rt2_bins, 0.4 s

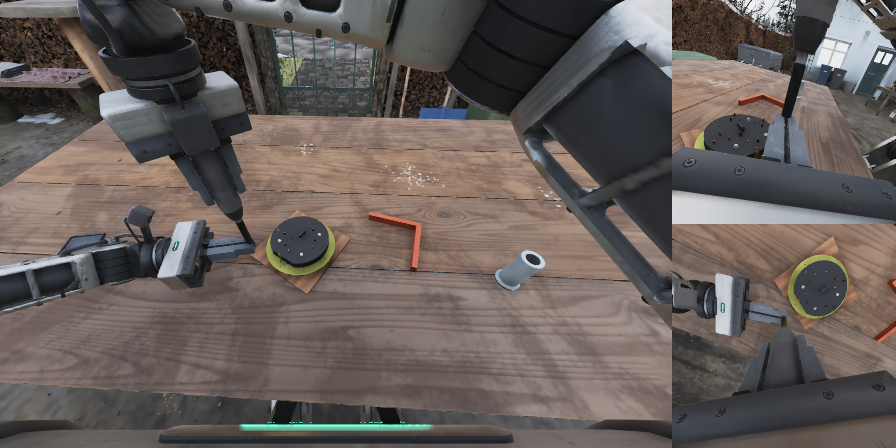R 344 151 252, 0 0 -100, 58 -81 0, 31. L 343 157 120, 17 -99 -1, -99 -17 0, 3. Base. Head 0 50. Camera 117 0 450, 64 0 -77, 0 -100 0

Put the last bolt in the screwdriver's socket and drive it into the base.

0 128 128 128 128 128 128 206 128 128 121 128 128 128 247 128 128 128 128 128
